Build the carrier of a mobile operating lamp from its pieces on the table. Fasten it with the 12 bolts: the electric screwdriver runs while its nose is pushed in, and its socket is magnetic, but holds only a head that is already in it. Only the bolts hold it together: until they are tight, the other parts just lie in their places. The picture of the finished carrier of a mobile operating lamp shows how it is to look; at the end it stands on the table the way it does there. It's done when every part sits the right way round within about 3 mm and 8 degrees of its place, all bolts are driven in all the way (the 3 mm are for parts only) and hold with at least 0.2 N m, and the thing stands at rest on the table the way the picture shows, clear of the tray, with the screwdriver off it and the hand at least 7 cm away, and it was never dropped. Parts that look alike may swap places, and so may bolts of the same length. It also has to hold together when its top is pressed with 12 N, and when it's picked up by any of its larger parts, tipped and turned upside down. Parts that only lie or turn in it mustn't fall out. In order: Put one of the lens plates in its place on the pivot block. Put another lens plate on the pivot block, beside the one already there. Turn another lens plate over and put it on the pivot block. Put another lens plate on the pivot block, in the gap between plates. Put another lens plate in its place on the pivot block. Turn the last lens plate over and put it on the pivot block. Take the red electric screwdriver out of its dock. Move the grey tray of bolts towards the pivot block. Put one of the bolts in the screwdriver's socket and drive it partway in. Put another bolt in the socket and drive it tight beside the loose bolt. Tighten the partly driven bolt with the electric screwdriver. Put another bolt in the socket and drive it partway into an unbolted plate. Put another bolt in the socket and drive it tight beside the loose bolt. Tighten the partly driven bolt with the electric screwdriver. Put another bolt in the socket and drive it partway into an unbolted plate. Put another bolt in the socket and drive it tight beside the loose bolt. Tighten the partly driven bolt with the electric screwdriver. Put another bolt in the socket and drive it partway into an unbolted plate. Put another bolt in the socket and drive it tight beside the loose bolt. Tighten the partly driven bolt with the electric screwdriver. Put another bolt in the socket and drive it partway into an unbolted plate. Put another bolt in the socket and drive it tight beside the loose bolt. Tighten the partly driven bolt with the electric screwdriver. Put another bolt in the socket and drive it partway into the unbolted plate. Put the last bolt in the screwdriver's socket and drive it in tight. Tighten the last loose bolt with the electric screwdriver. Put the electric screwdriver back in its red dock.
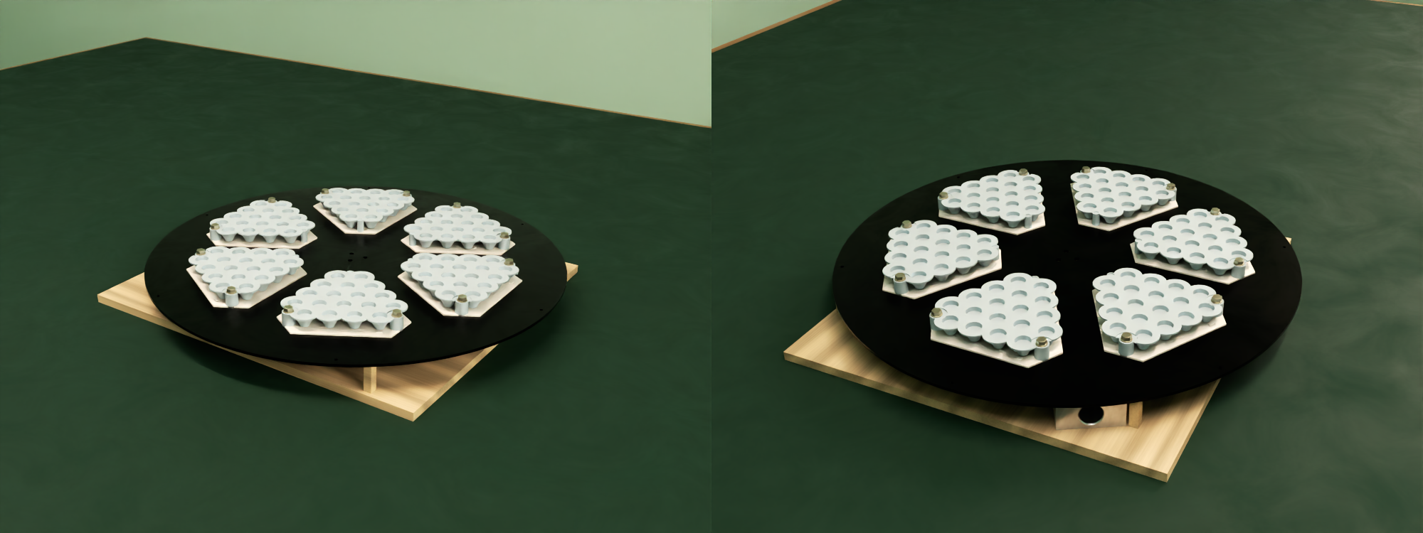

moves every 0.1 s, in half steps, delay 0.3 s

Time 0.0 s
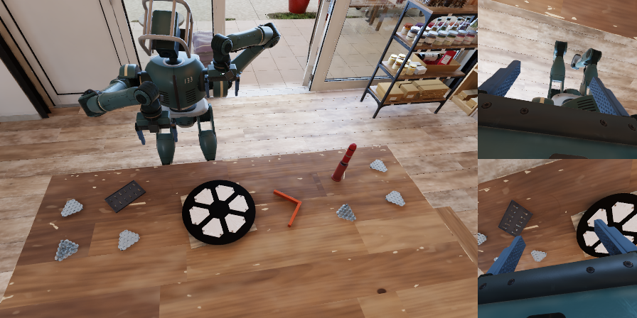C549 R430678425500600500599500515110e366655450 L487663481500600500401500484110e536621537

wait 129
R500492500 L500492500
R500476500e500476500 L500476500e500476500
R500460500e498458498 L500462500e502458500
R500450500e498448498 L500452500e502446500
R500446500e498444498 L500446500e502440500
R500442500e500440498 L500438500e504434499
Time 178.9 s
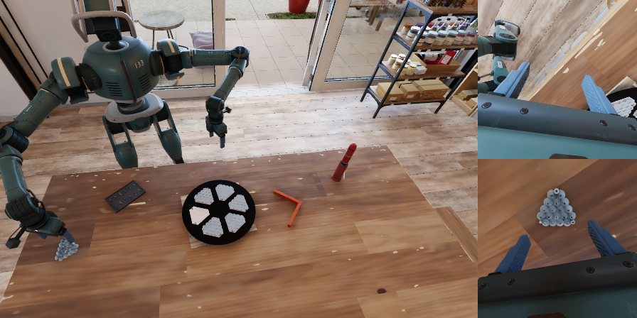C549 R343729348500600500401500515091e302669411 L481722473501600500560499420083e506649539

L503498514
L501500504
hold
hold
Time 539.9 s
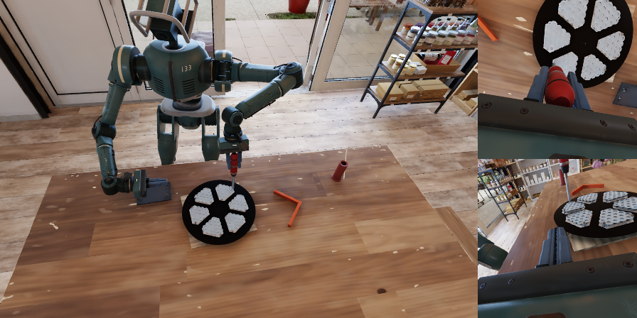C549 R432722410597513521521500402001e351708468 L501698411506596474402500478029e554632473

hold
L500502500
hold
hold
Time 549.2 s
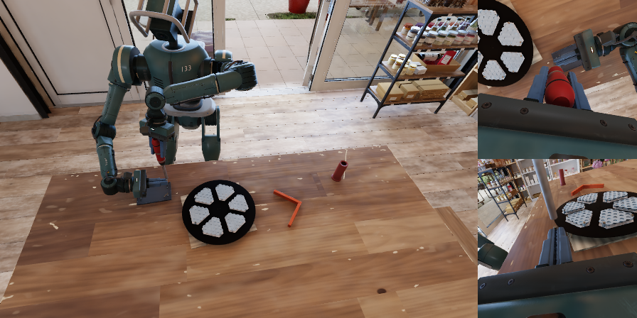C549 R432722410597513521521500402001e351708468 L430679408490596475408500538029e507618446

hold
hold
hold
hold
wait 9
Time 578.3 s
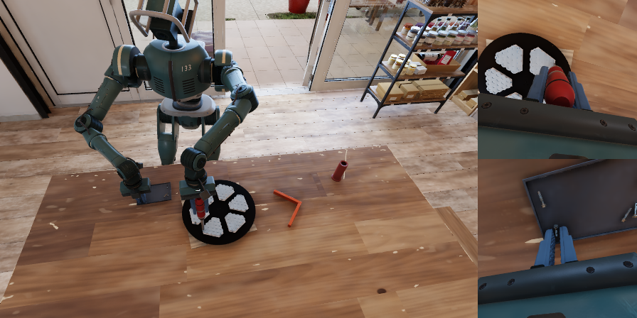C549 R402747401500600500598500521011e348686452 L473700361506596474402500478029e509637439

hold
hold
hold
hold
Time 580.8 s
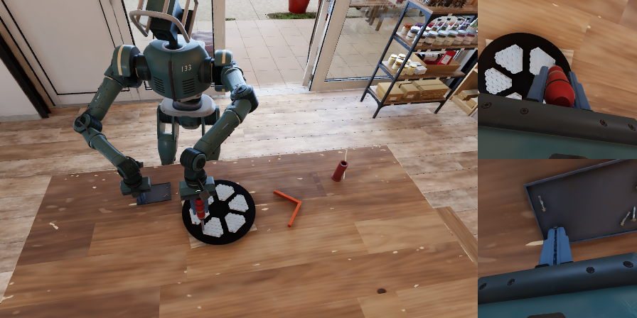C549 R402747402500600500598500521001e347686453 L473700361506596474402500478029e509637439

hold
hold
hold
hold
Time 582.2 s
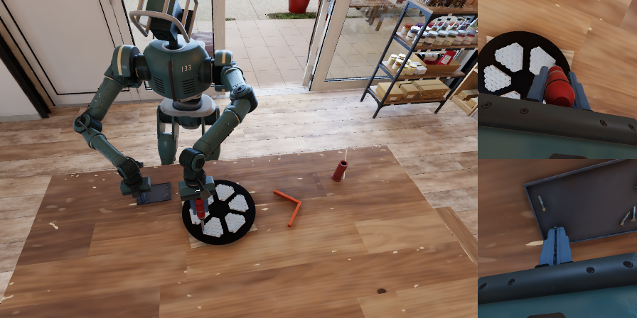C549 R402747402500600500598500521001e347686453 L473700361507596475404500474029e508637439

hold
R500502500
hold
hold
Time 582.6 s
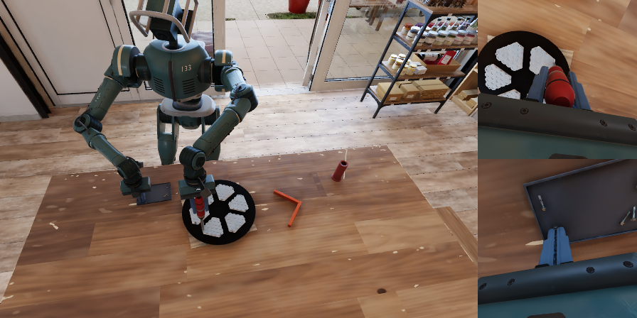C549 R402746402500600500598500521001e347686453 L473698361506597475404499473029e508636439

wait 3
R500496500 L498494500
R498490500 L500488502
R498480498500502500500 L495478505500502500500
R500470500502504498500 L488468511500504500500
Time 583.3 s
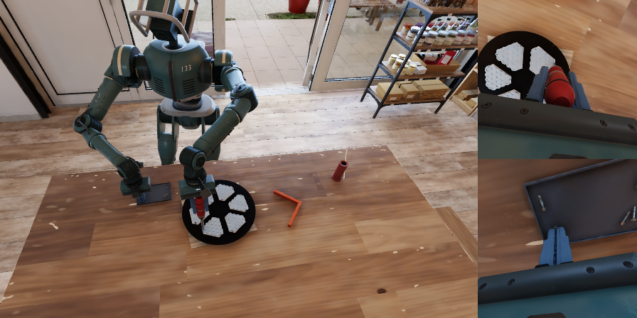C549 R402747402500600500598500521001e347686453 L473698361507597475404500473029e508636439

R505466503504510491500 L478464521500510500500e502470508
R511466506505518485500 L470466535502514500500
R520474508509530476500 L457470550502520500500
R529482510515540466500 L441472559502526500500
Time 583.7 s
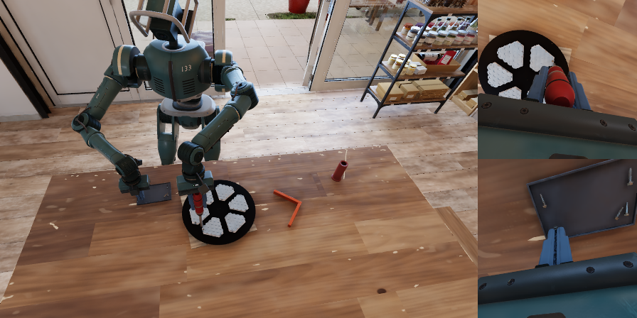C549 R402742402502600501598498519001e346684452 L471693363506597475403499476029e508634440

R533488513520544461500 L432472567502528500500
R535490513524544460500 L434468573500528500500
R535488511527544462500 L437470572500528500500
R537486509531544463500 L437472570500528502500
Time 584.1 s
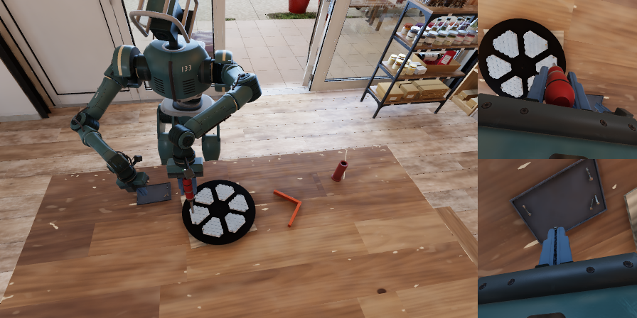C549 R406737403520598505598481498001e344686454 L462687373503597475401500490029e511627443

R535484509533542462500 L432474567500530502500
R533484510535538464500 L432474565500530500500e481474506
R531482510538534468500 L437476562500526500500
R531482510542532467500 L447480558500524500500
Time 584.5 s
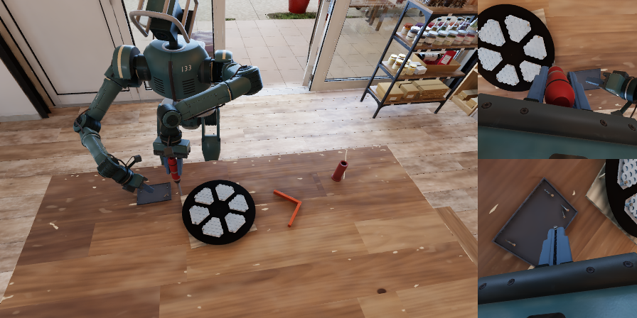C549 R415733405554583513578457455001e342691459 L446681391496597475401500514029e512621445

R531482510546530466500 L459490547500520500500
R531482510550528465500 L469498535500514500500
R531482510550524467500 L480506523500508502500
R531482510552520467500 L492510512
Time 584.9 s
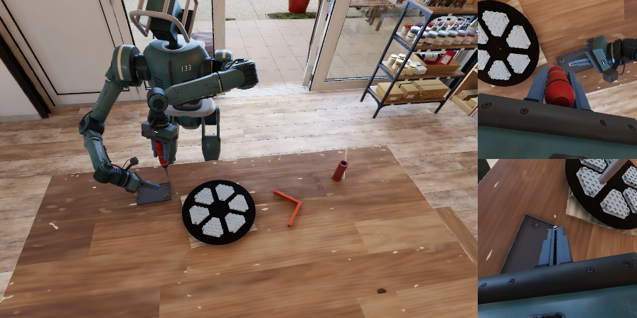C549 R421730407574565517554457428001e343697463 L435676403492597475405500531029e508617447

R526482509549516469500 L498506502
R522484508544512475500 L500502500
R515488505535508480500
R511492504522504487500
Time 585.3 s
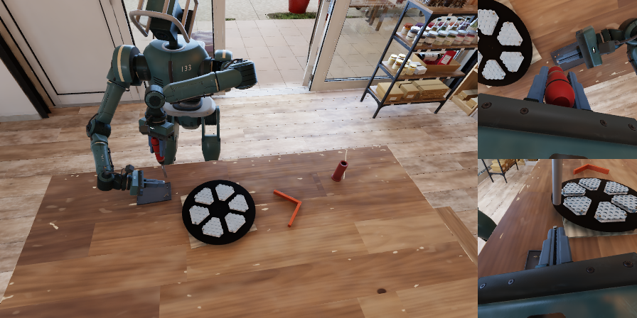C549 R428725409591535521530478407001e347704466 L430677408490596476407500538029e507616446

R505494503511502494500
hold
R500500500
hold
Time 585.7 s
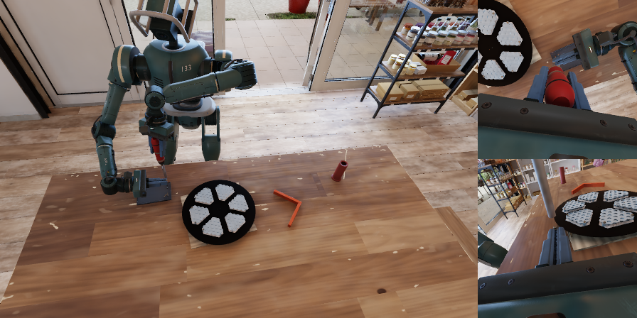C549 R432722410597514521521500402001e351708468 L430678408490597476407499538029e507617446

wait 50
L498508500
L498516500
L498516502
L498510502
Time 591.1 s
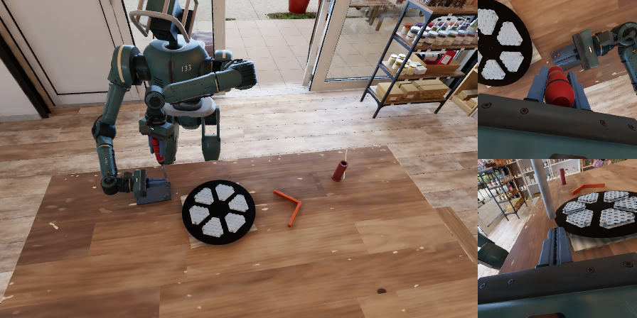C549 R432722410597514521521500402001e351708468 L430678408490597476407499538029e507617446

L498508500
L500506500500498498500
L502504500500476498500
R500496500500500498500 L504502499500450500500e477480507
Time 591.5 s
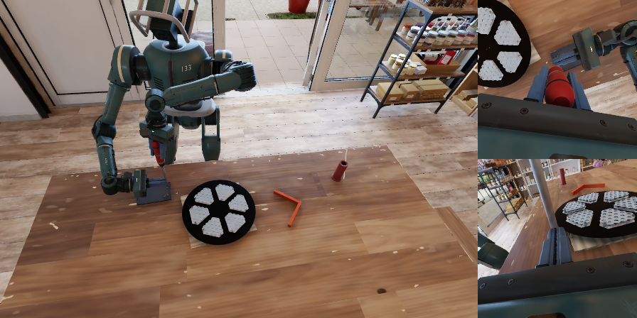C549 R432722410597514521521500402001e351708468 L430681408490597476407499538029e506618445

L506500499500438500500
L506500501500436500500
L506502501500436500500
L504502501500436498500
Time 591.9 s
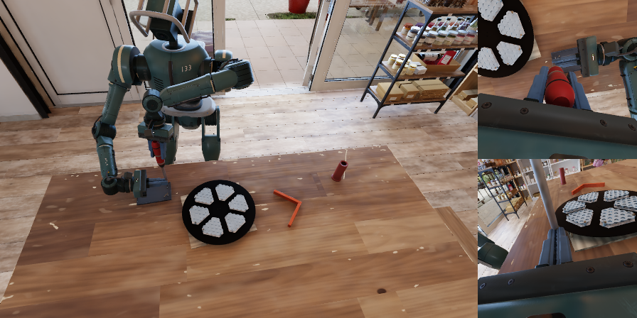C549 R432723410597514521521500402001e351708468 L430682408496597474401500514029e504616446

L502504502500436498500
L502504502500436500500e464490503
L504502501500436500500
L504500501500440500500
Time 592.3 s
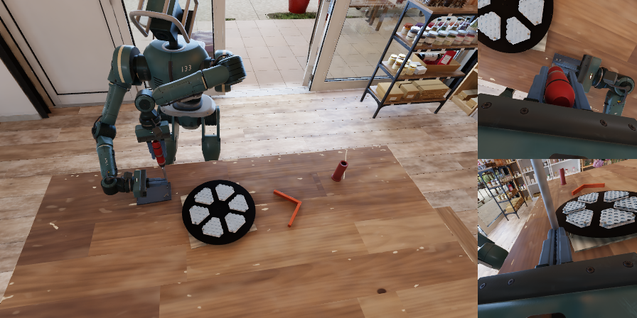C549 R432722410597514521521500402001e351708468 L431682408507596475404500471029e497613447

L502502502500462500500
hold
L500500500500498500500
L500500500
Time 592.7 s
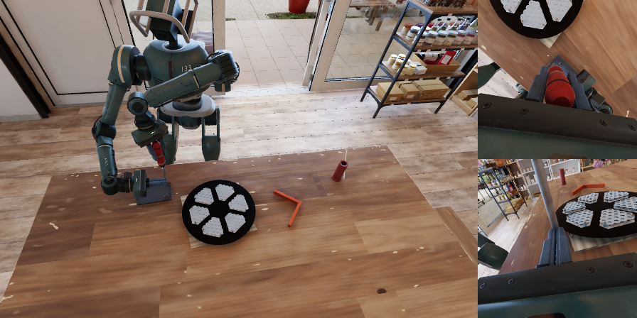C549 R432722410597513521521500402001e351708468 L432682408519597482431500428029e490612447

hold
hold
hold
hold
hold
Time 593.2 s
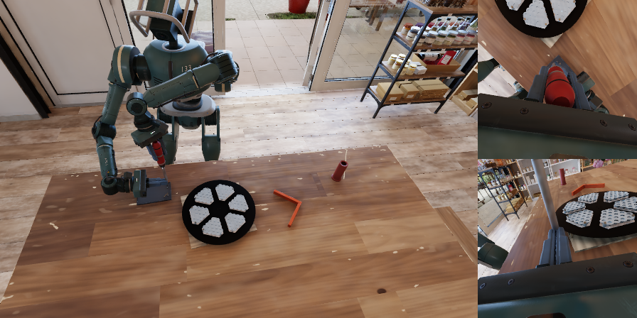C549 R432722410597513521521500402000e351708468 L432682408519597483433500426029e489612447

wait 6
R500500500500500500514
R500500500500500500508
hold
hold
hold
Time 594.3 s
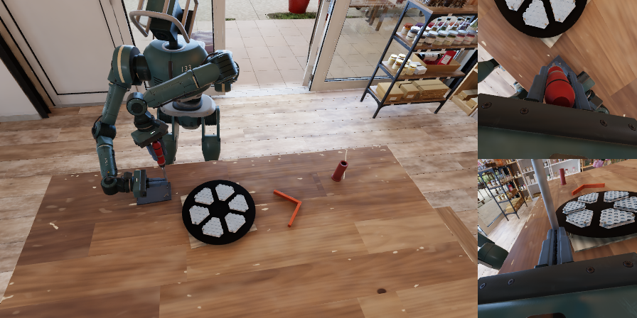C549 R432722410597513521521500402003e351708468 L432682408519597483432500426029e489612447

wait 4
L498498502
L498494502
R496498499 L498488502
R489500498502500502503 L502482500
R481502498506502509500 L507478494500502500500
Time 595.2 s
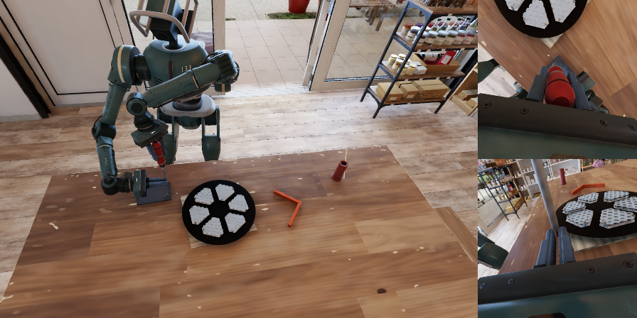C549 R432722410597513521521500402006e351708468 L432682408520596483432500426029e489612447

R477504499512504518500 L517478484500506500500
R473508499518506527500 L532484469500510500500
R472514502524510536500e467482501 L550494455500516502500
R470518504528514545500 L568506445500520502500
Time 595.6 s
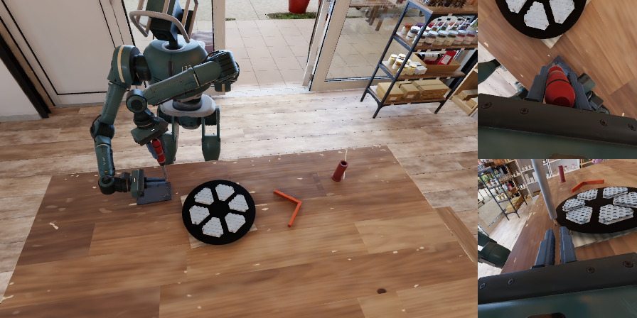C549 R429723410596517521520505402009e349707468 L433679408519597483431501427029e489611448

R471518506531518551500 L579512437500522500500e554516497
R470518504531520551500 L584514431500524500500
R470518504528522547500 L583514427500526500500
R470516502526526548500 L579514428500524500500
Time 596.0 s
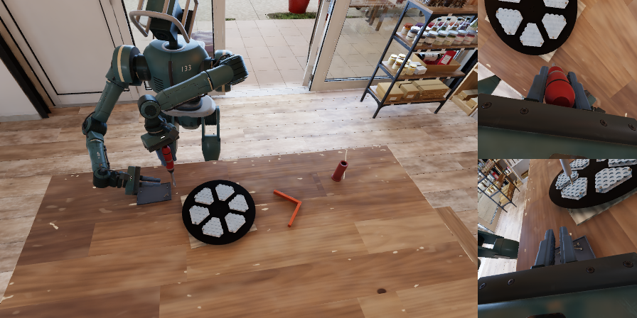C549 R423726410590541518507528404009e342703469 L445679397516597481423500437029e498613447

R470514504524530548500 L576514433500522500500
R467512507522534548500 L578514435498524500500
R467514507520536549500 L580514434498524500500
R466514505518538547500 L582514432498524498500
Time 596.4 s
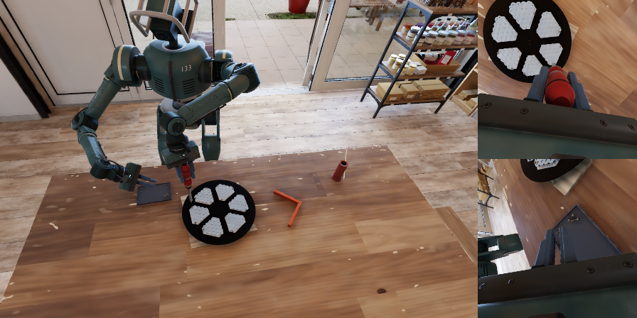C549 R416730411573567515476545414009e335695466 L463682381512597479412500452029e509619445

R466512503513538544500 L576516435498522498500
R468512503511540543500 L560520447498518498500
R470514504507542543500 L545522460498516498500
R468514505503544544500 L528526476500510500500
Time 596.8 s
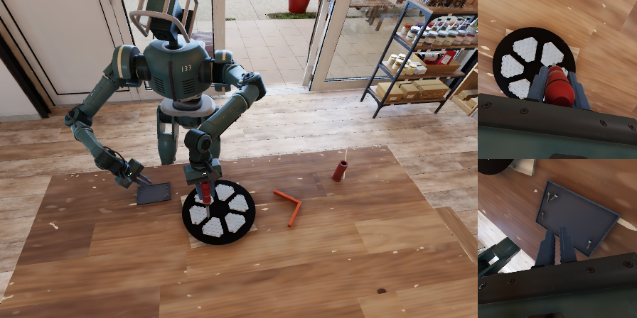C549 R408733412548587510439541433009e332688464 L480686366508597476405500468029e515627444

R468514505501544543500 L516526487500504500500
R472516504499538535500 L505520495
R476518503499530527500 L502512500
R484520501498520519500 L500504500
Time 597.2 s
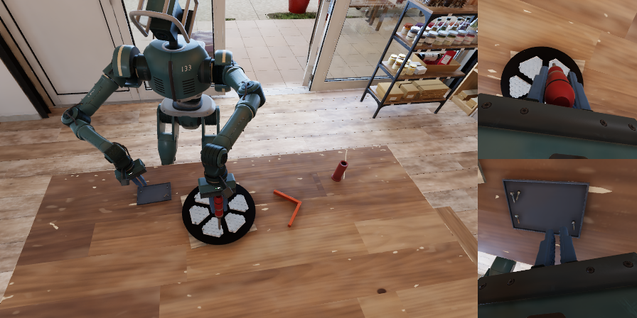C549 R401736413519598503411519459009e333684461 L489692358506597475403500477029e515634442

R490522502498512511500
R495520503
R498514500
R500506500500500500500
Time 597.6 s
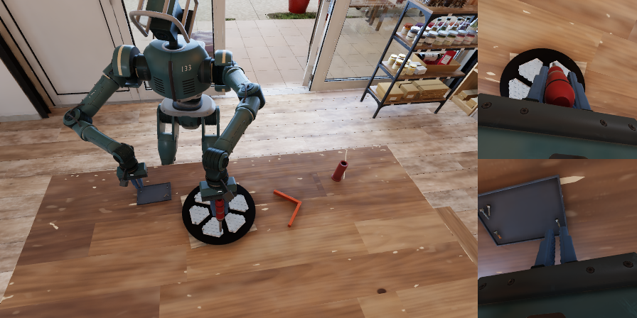C549 R397740414502600501403502477009e335684459 L490694357506597475403500478029e515636441

hold
hold
hold
hold
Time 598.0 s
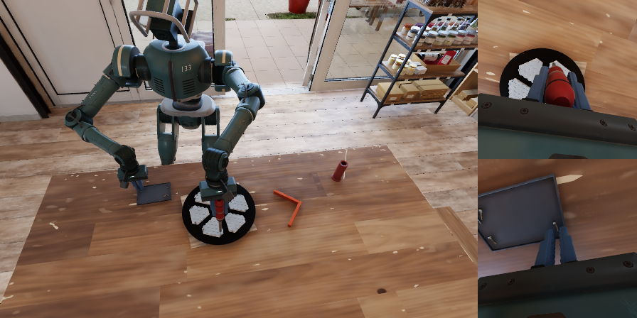C549 R396743414500600500402501479009e336685459 L490694357506597475403500478029e515636441

hold
hold
hold
hold
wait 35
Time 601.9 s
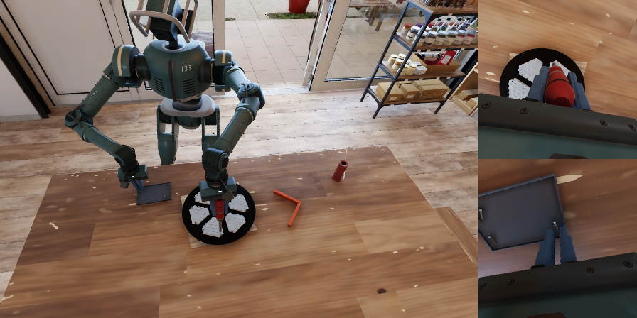C549 R396743414501600500402501479009e336685459 L489694357506597475403500478029e515636441

hold
hold
hold
hold
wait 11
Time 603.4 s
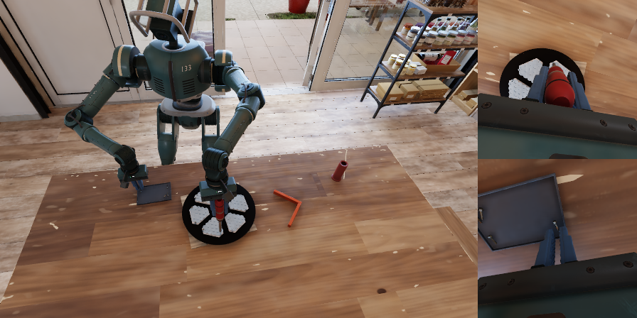C549 R396743414501600500402501479009e336685459 L489694357506597475403500478029e515636441

hold
L500500502
L501504504
L500504502
L500504502
L500502500
L500502500
L500502502
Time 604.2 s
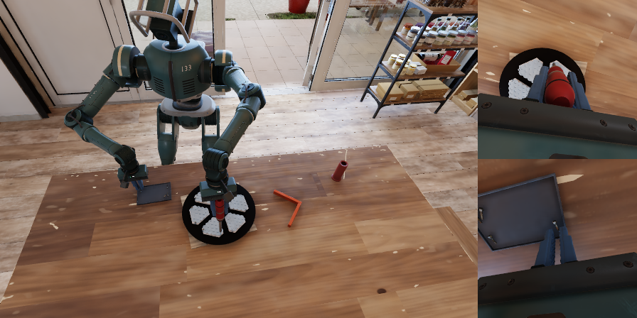C549 R396743414501600500402501479009e336685459 L490695358506597475403500478029e515636441

L500502502
L502502500
L500502500
L500504500500502500500
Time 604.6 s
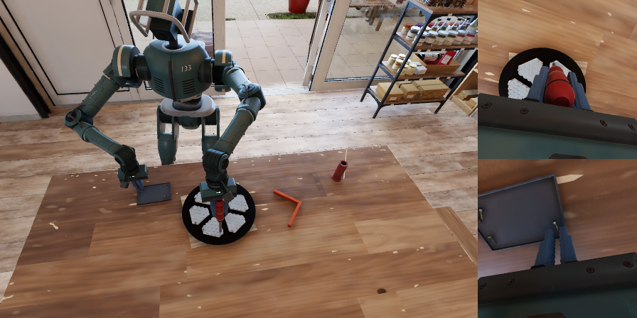C549 R396743414501600500402501479009e336685459 L490696358506597475402500478029e515636441

hold
hold
hold
hold
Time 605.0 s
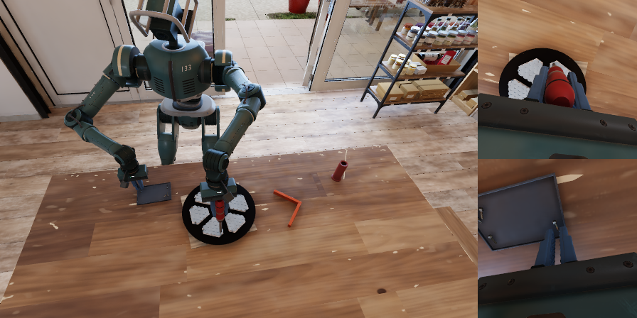C549 R396743414501600500402501479009e336685459 L490696358506596474402500478029e515636441

hold
hold
hold
hold
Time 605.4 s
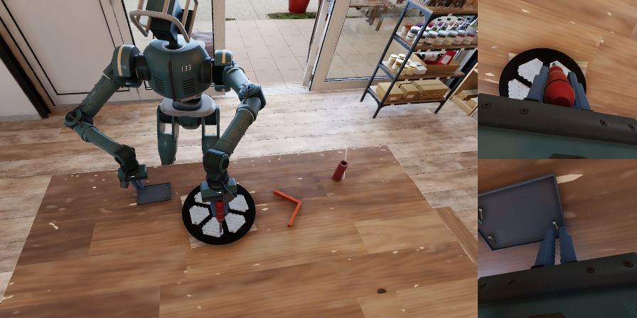C549 R396743414501600500402501479009e336685459 L490696358506597474402500479029e516636441

hold
hold
hold
L500502500
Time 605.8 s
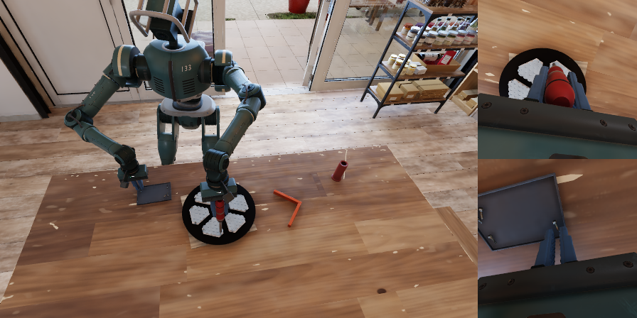C549 R396743414501600500402501479009e336685459 L490696358505597474402500479029e516636441

L500498500
L498496500
hold
L498498498
L500502498
hold
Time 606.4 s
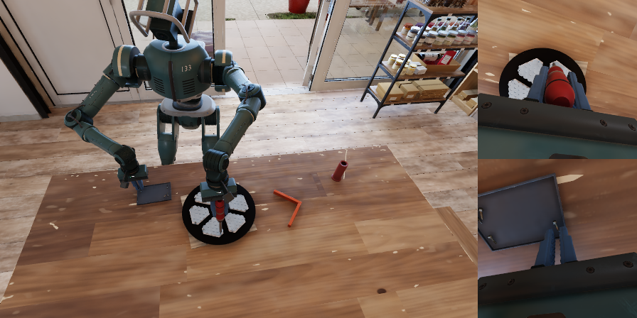C549 R396743414501600500402501479009e336685459 L490696358506597475402500479029e515636441

L500502500
hold
hold
hold
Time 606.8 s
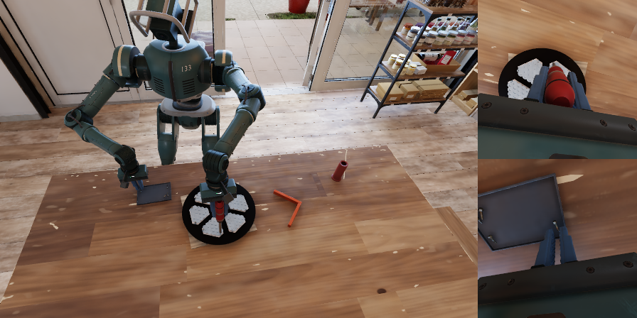C549 R396743414501600500402501479009e336685459 L489697358506597475402500479029e515637441

hold
hold
hold
hold
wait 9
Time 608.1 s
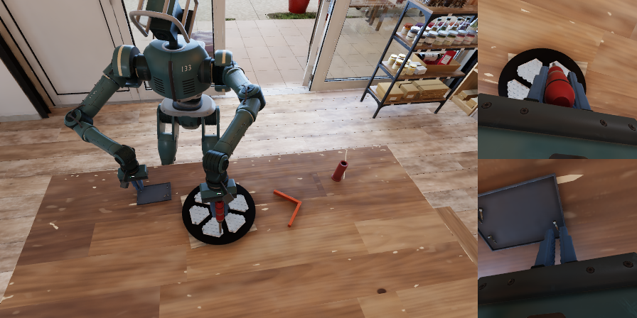C549 R396743414501600500402501479009e336685459 L489697358506597475402500479029e515637441

R500500500500500500491
R500504500 L500500500
R500512500 L502504500
R498516500 L502506500
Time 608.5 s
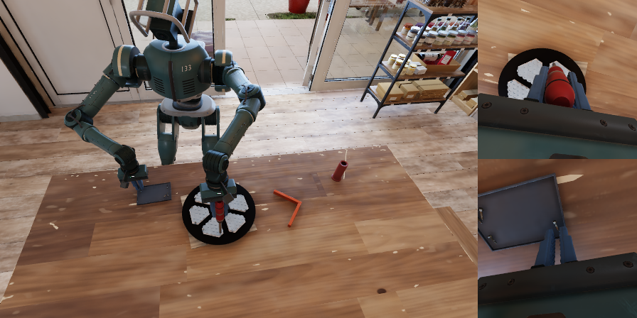C549 R396743414501600500402501479009e336685459 L489697358506597475402500479029e515637441

R500514500 L500506500
R500508500
R502504500 L498502502
R504506501 Le498494500
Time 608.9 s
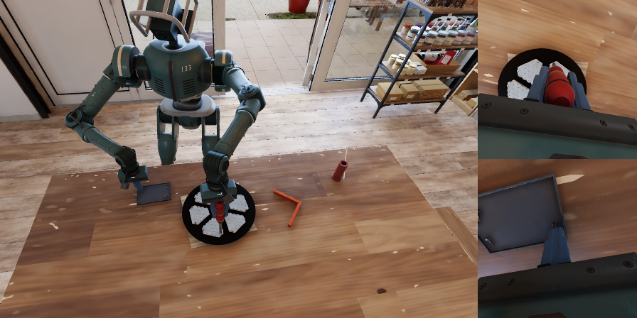C549 R396745414500600501402501479000e336686459 L490698357505597475402500479029e515637441

R509506502 L500502502
R511506504
R511506504
R509502502
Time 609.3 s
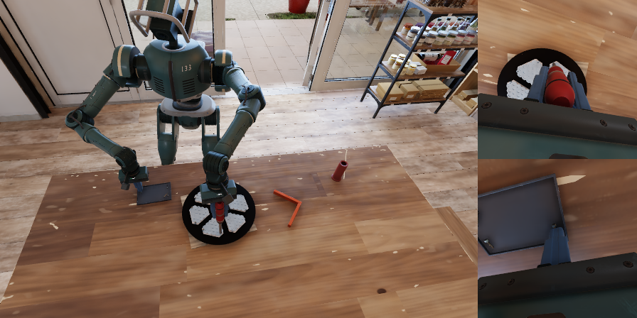C549 R396745414501600500402501479000e336686459 L490699358506596474402500479029e515637441

R504498501
R500492498
R498482498500500500514
R496484499500500500510
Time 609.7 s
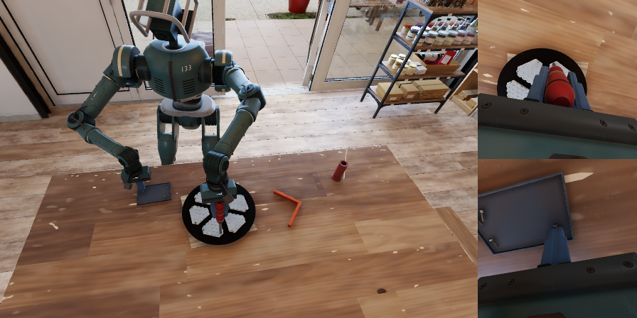C549 R399746415501600500402501479000e338687459 L490699358506596474402500479029e515637441

R498492500
hold
hold
hold
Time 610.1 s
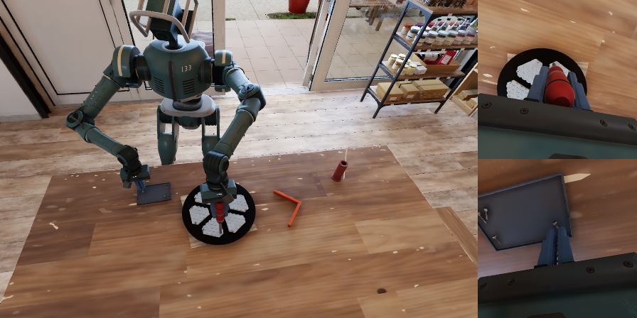C549 R398743414500600500402501479008e337686458 L490699358505596474402500479029e515637441

hold
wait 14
R500502500 L500504500
R500504498 L500506500
R500508498 L500508500
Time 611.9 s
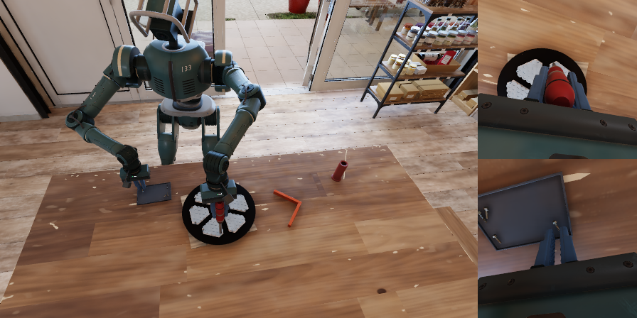C549 R398743415500600500402501479010e337686458 L490699358505596474402500479029e515637441

R502512500 L500510500
R504514499 L498510500
R502514500
R500512500
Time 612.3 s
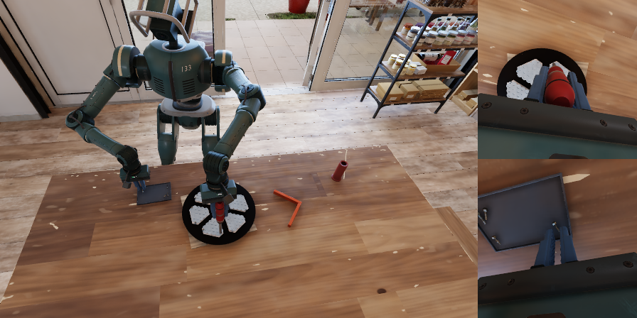C549 R398743414500600500402501479010e337686458 L490699358505596474402500479029e515637441

R500508500
L500508500
R502502498
R502502498500500500497
